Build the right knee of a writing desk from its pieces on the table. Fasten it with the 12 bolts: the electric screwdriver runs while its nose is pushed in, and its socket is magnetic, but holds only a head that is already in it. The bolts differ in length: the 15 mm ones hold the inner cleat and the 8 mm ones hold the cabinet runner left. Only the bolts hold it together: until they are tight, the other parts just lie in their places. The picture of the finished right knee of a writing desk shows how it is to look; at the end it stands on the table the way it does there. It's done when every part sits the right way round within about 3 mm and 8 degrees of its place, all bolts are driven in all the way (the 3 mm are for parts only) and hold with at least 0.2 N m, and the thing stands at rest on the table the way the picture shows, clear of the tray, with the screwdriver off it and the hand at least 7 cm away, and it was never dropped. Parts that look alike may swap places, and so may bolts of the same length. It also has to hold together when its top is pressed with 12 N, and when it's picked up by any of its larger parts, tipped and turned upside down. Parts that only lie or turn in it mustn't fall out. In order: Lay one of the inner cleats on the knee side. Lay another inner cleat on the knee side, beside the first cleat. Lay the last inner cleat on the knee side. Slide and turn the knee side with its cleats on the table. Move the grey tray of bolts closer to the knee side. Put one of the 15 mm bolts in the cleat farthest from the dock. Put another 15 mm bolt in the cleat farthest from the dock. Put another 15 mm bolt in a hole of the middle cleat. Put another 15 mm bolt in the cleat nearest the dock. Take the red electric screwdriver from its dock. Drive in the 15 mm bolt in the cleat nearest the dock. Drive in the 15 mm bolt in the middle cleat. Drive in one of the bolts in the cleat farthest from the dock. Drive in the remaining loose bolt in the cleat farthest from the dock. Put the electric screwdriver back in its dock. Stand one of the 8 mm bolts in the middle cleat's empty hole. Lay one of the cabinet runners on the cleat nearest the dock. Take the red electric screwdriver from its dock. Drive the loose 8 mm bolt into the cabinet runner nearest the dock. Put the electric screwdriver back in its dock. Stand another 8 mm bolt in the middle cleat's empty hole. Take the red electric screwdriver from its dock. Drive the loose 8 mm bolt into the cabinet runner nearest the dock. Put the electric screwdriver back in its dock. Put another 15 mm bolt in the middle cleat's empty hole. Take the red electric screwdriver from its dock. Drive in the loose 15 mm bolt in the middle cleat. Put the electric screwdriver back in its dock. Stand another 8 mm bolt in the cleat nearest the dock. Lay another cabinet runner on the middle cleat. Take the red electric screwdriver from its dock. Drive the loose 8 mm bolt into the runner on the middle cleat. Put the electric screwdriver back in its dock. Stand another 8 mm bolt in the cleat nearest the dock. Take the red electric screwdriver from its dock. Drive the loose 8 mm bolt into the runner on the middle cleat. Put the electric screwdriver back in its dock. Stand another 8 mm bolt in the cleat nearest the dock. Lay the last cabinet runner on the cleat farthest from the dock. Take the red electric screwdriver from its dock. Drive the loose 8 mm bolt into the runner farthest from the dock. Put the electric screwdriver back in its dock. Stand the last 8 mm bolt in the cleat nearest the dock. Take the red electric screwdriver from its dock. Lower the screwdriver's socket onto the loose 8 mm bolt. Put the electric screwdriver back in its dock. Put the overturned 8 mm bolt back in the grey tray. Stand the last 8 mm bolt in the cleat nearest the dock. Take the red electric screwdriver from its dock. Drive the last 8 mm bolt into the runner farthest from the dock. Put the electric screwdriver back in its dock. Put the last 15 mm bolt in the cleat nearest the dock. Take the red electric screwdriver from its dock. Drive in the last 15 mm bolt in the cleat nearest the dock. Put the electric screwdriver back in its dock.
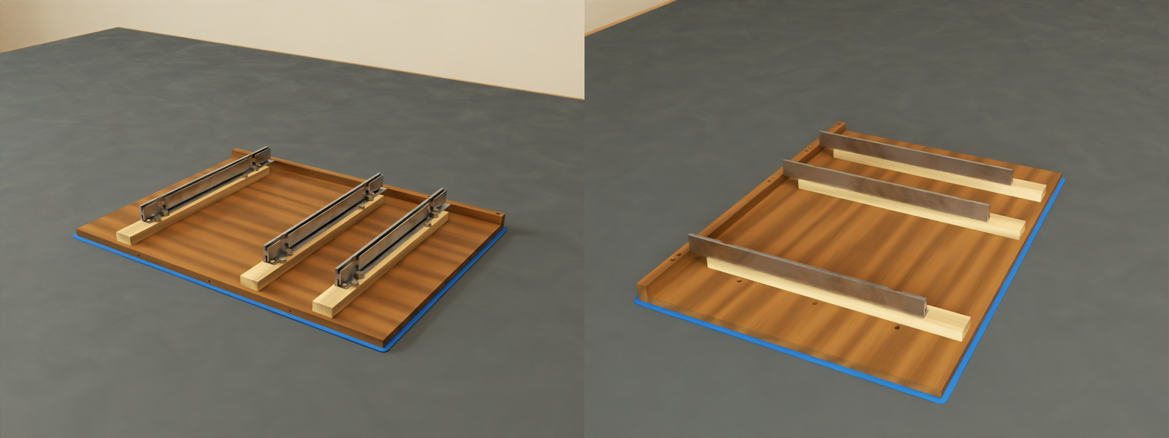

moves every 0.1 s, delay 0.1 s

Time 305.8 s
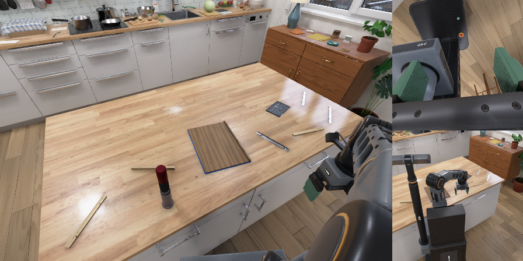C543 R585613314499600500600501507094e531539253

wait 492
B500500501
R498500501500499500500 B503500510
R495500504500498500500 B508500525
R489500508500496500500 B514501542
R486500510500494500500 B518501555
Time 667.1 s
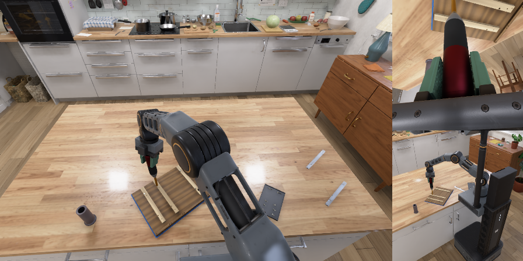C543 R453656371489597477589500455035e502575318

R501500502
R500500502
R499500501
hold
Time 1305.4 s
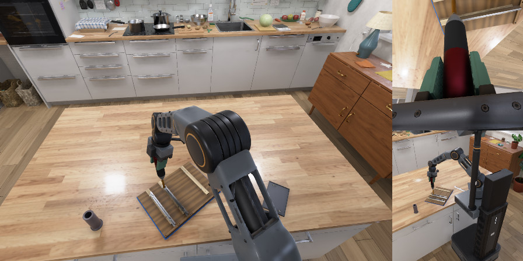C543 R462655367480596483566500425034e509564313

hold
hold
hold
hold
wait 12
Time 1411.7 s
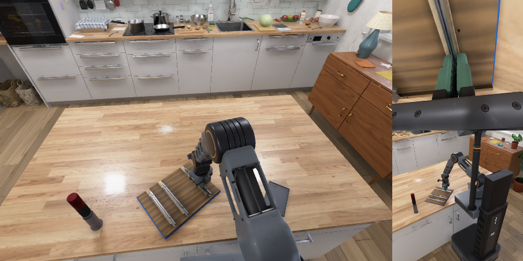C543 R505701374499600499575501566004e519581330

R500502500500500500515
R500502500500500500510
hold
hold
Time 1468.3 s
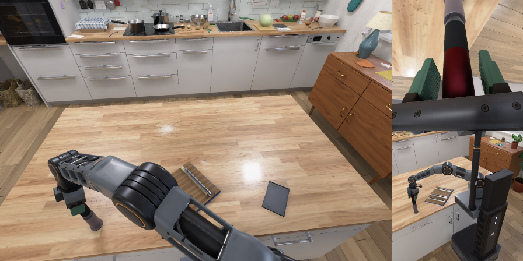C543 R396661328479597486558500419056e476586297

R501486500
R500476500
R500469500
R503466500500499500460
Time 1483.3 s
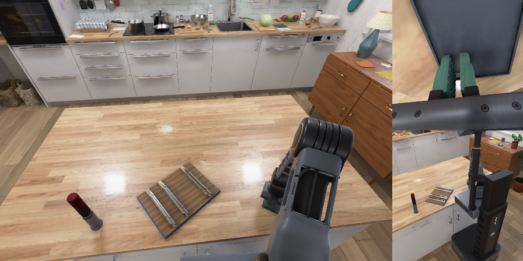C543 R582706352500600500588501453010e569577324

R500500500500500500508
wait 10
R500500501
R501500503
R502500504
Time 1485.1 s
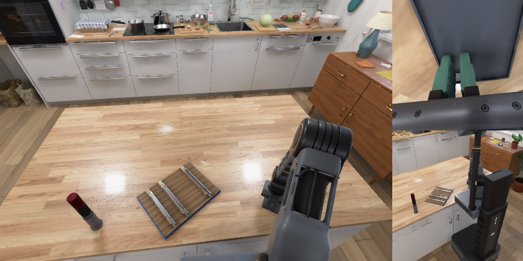C543 R583706354499600500588501453011e569578325

hold
hold
hold
R500500500500500500515
R500500500500500500505
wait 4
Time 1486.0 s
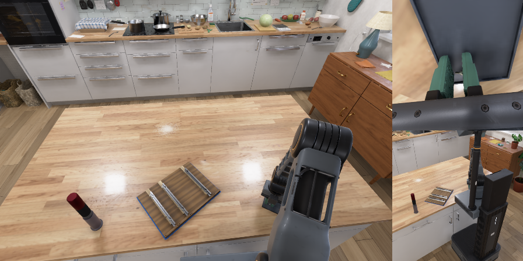C543 R583706354500600500588501453016e569578325

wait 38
R500497500
R501490500
R503486498500501501494
R506488494499505503500
R508492492497510508500
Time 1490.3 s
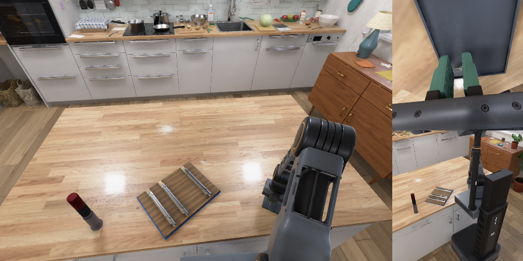C543 R583702354499600500588501453016e569575323

R506496493495517514504
R504498494494522518500
R502499495494524520500
R502499496494525520500
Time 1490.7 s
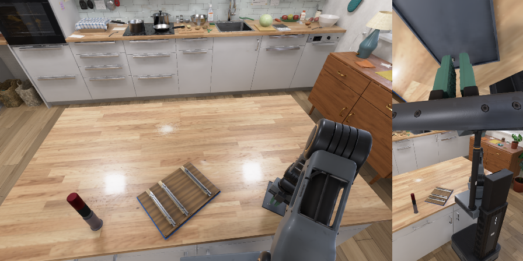C543 R586700351480598496573512433010e575576320

R502498497494525520500
R502498497494525520500
R501498497493525520500
R501498498493525520500
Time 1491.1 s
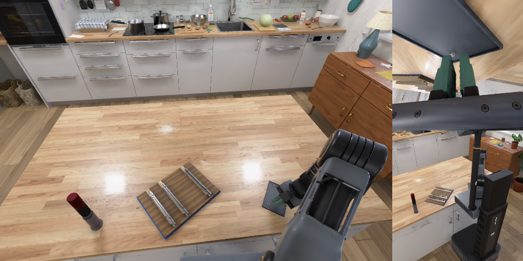C543 R587699350451587501538522410010e584582317

R502498498494525520500
R503497498494525520500
R504497498494525520500
R504497497494524519500
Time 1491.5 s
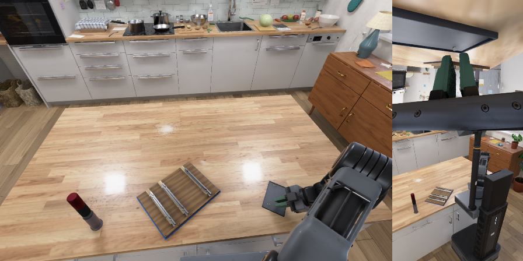C543 R587698349430570516495517402010e593589313

R505497497495523518500
R507498497495520515500
R508499495497512510500
R507499495499505505500
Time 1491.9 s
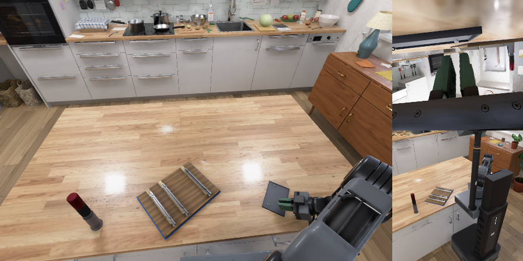C543 R590697348423552536459503409010e600594308

R504499497
hold
hold
hold
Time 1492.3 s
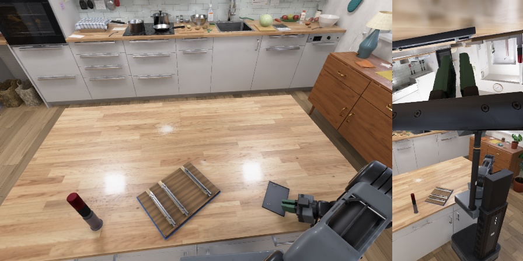C543 R592696346422549539455500411010e602595306

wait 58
R496501502
R489503505
R482504509
R476505512
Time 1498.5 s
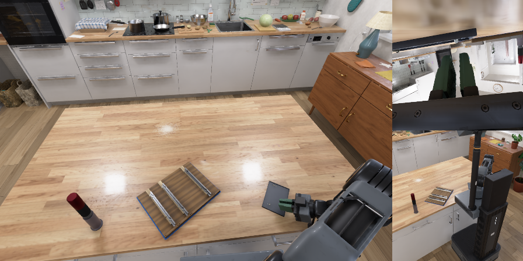C543 R589697348422549539455500411010e601595308

R477506511
R483507507
R491507504
R496507502500499500500
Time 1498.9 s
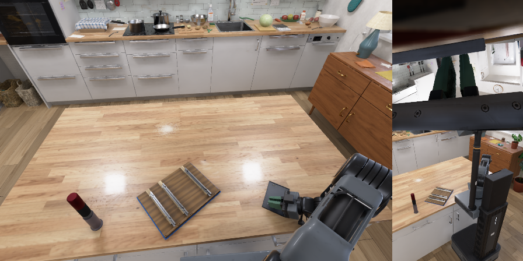C543 R580700352422549539455500411010e597596313

R499505501
R500503500500500500500
hold
hold
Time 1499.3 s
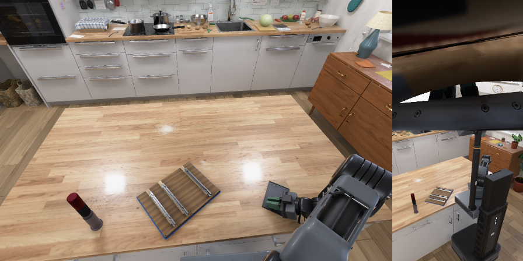C543 R580702352422549538456500410010e597598314

R500500500
hold
hold
R500499501500500500490
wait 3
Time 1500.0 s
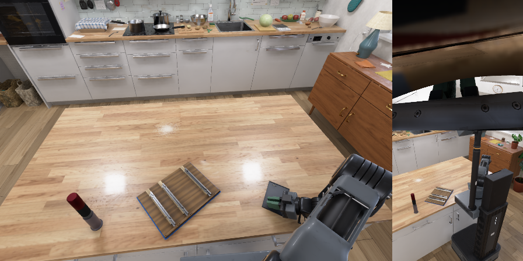C543 R580702352422549538456500410010e597598314

hold
hold
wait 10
R500497500
R500489499
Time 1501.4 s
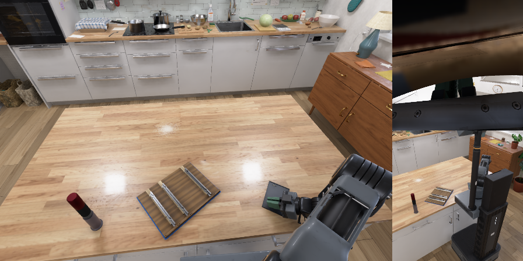C543 R580702352422549538456500410006e597598314

R499482498
R492478498499498500500
R481479497496496500500
R466487492490491499500
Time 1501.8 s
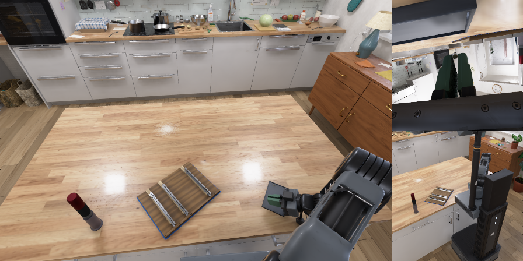C543 R577694352421550537457499410006e595591313

R455495487485485498500
R451499486482481495500
R452500487482479491500
R454500488483478487500
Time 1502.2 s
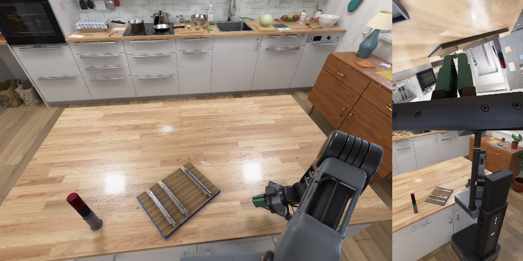C543 R558692346420559505478479405006e583583319

R456499489484477484500
R457500489487476482500
R458501490490476480500
R460502490494477478500
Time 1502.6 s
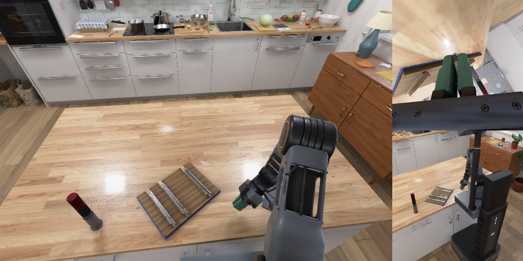C543 R541692342438573470501463407006e562577327

R461501491498477478500
R462500492502478478500
R461500494506478478500
R459500494510478480500
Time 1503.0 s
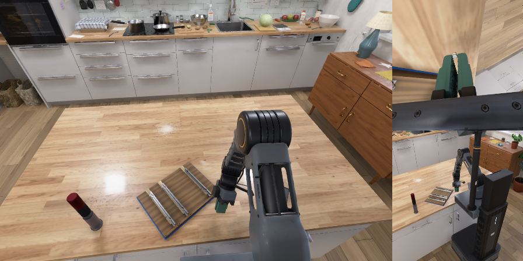C543 R522692337485587452520455413006e536572328

R457499495513478483500
R456499498516480487500
R454499500517482490500
R452499499517484494500
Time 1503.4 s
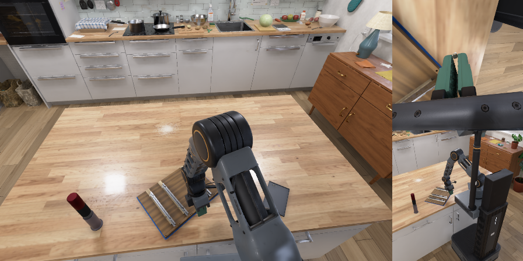C543 R503692336520594473539467414006e513569319

R451498499517485498500
R452497496516486501500
R451497494514488504500
R451498494512490505500
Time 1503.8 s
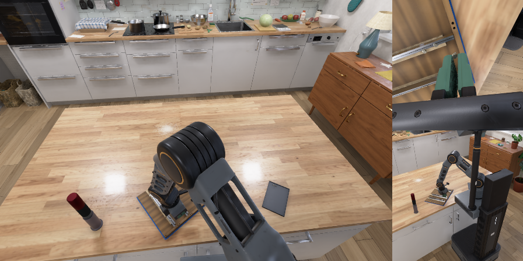C543 R482691334526597502557486419006e498568308

R456499495509492505500
R468500496506494504500
R481500497
R492500499501499501500
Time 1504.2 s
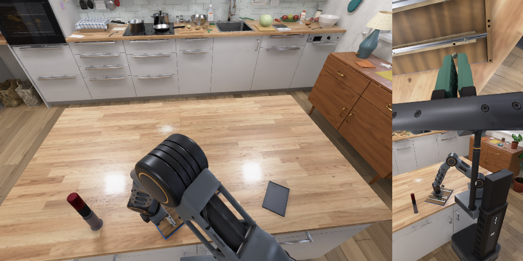C543 R465691332519597516566500425006e490569300

hold
hold
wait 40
R500501500
R501507500
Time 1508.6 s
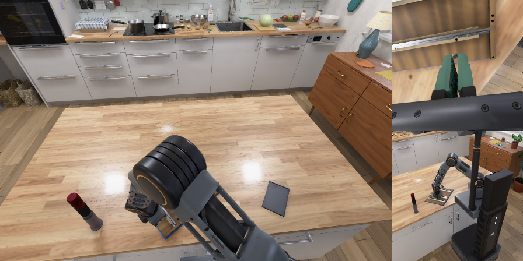C543 R464691332518597516566500425006e489569300

R501515501
R501520502
R502521503
R501516502
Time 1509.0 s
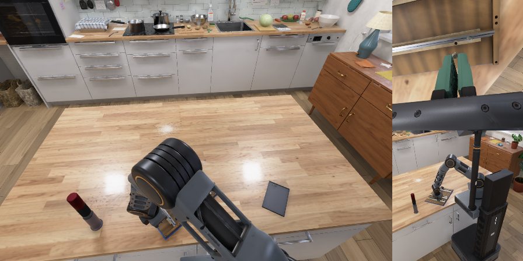C543 R464696333518597516566500425006e487573301

R501510501
R501505501
hold
hold
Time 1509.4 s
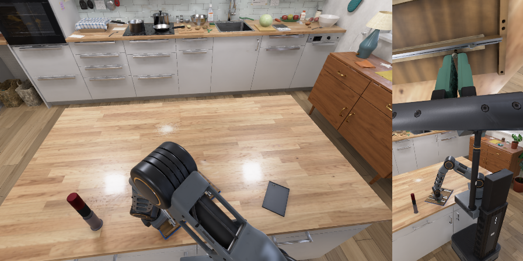C543 R465702333518597516566500425006e485577303

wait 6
R501501500
R501502500
R501502500
R500502500
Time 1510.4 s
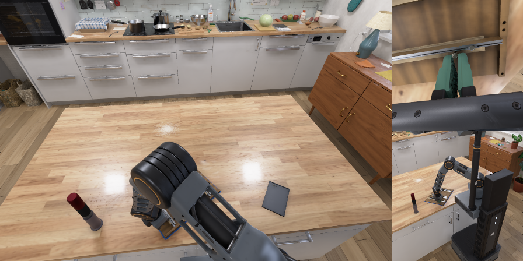C543 R465702333518597516566500425006e485577304

hold
R500501500
hold
hold
hold
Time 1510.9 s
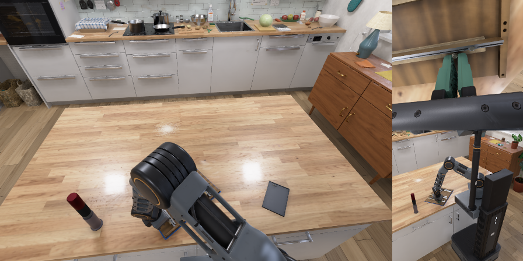C543 R465703333518597516566500425006e485578304

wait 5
R500501500
hold
R501502500
hold
R500501500
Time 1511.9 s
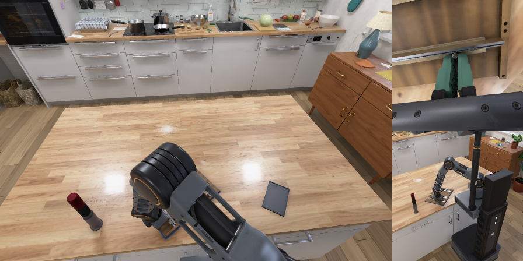C543 R465703333518597516566500425006e485578304

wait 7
R500500500500500500514
R500500500500500500507
hold
hold
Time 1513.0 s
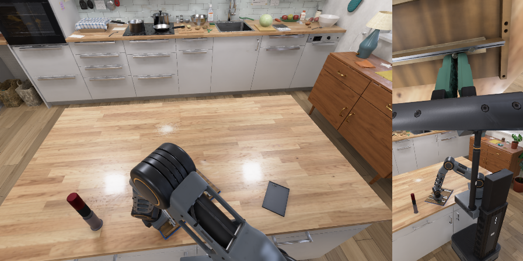C543 R465704333518597516566500425006e485578304

hold
hold
hold
hold
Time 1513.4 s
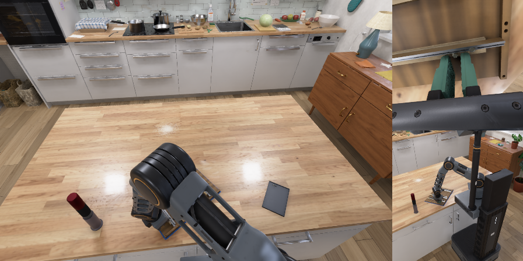C543 R465704333518597516566500425013e485578304

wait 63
R500499500
R499494499
R497486498500500500540
R493477497500500501540
R487469497501501502540
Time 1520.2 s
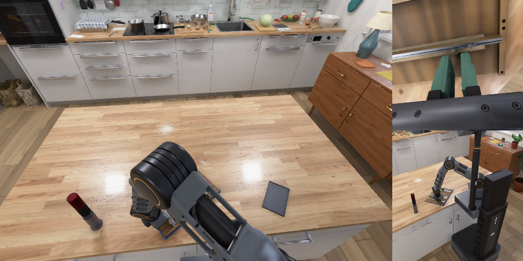C543 R465702333518597516566500425013e485576303

R479464500502501503540
R472462504502502504536
R467461507501504505500
R465460507499505506500
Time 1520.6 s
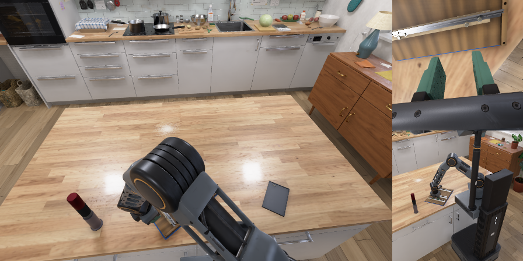C543 R456686333514597518565505424044e489568297

R466462505498505506500
R467464504497506506500
R468463504495506506500
R468462506493505507500
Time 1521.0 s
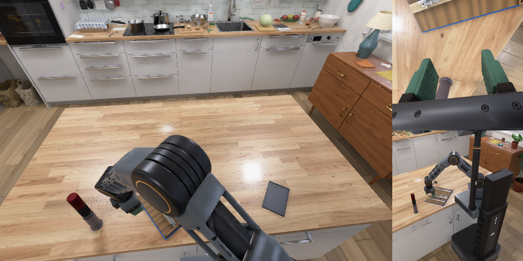C543 R441669335507599515557509419062e491563294

R467462507493505508500
R466464507492504508500
R463466506492502509500
R461469503492500510500
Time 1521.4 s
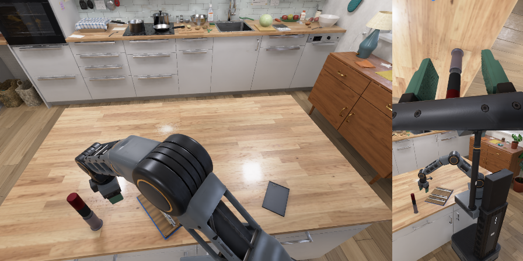C543 R426652338496600504551506414062e491564295

R459473495492498510500
R458481487493495509500
R459493481494493507500
R463503479494493504500
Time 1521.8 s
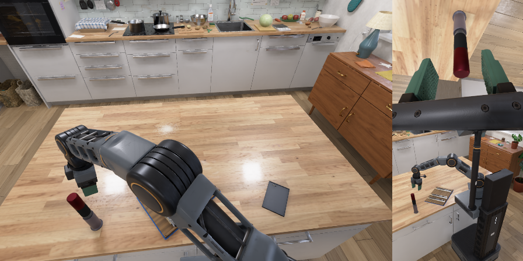C543 R409641336483598492553503415062e486570296

R473507483496496502500
R484506489498498502500
R494503495
hold
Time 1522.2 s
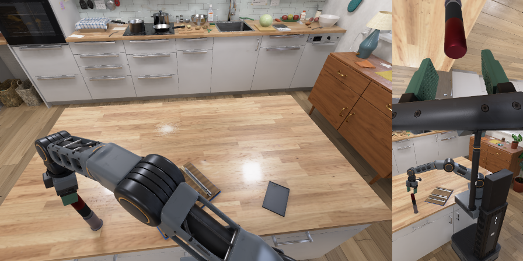C543 R397643329480597485558500419062e480578296

hold
hold
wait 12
R500500500500500500492
R500506500
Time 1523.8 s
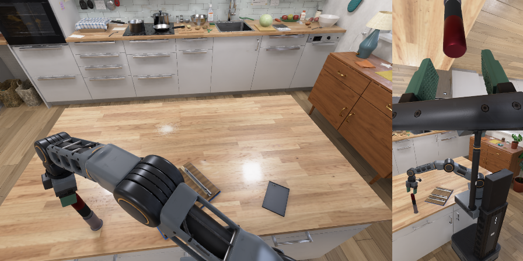C543 R396643328479597485558500419062e480578296

R499515501
R499524501
R499530501
R500529501
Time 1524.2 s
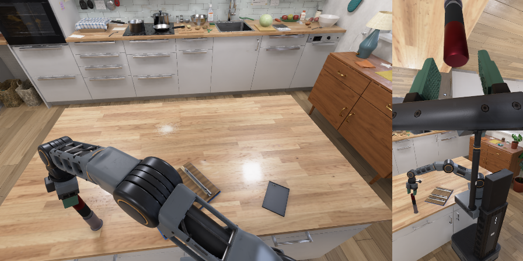C543 R396649329479597485559500419054e478581297

R501524501
R501516500
R500511499
R499505500
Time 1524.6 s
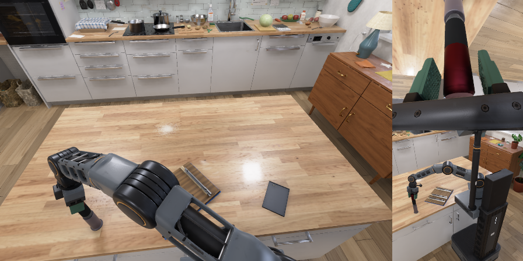C543 R396659329479597485558500419054e477585298

R500501500
hold
R500500500501500500460
R500500500500500500460
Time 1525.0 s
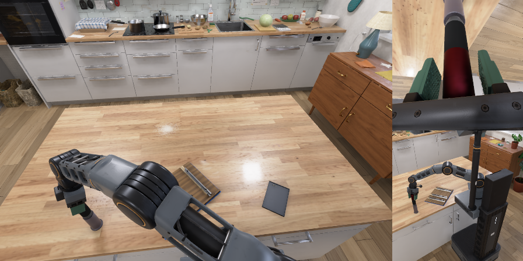C543 R396661329479597485558500419054e477585298

R500500500500499500460
hold
R500500500500500500460
R500500500500501500463
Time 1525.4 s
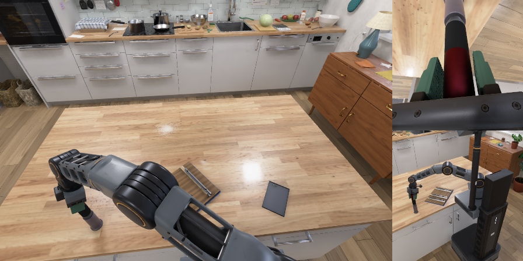C543 R396661329479597485559501419037e476585298

R500499500
R500499500500500500500
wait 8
R500498500
R501491499
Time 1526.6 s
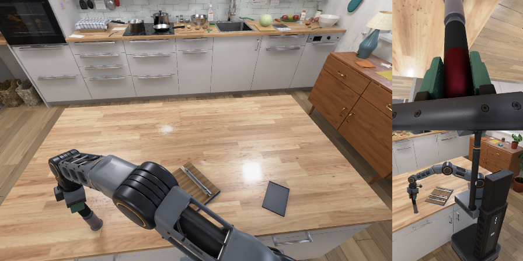C543 R396661329479597485559500419035e477585298

R501481498
R501470499
R501463501
R500460501
